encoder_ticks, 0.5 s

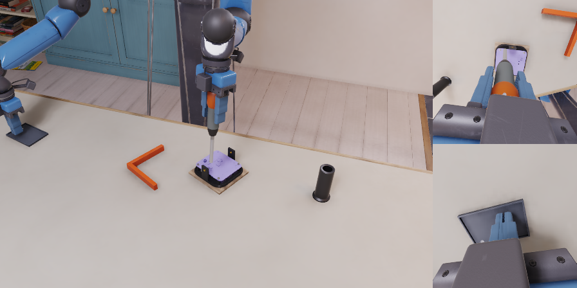R joints 25 20 56 0 -75 -7, 494 -406 26, 0 1 -100, -31 -95 -1, 2. L joints 8 10 108 2 -110 -38, 502 271 234, 13 -1 -99, -51 -86 -5, 37. Torso joints 791. Base. Camera 1296 537 807, -74 -24 -62, -31 95 0
2333,2270,2685,2053,1192,1965,2,2145,2157,3274,2071,797,1612,37,791,0,0,2048

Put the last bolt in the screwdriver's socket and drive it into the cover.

2264,2214,2802,2187,1151,2078,3,2073,2013,3500,2169,880,2221,27,791,0,0,2048
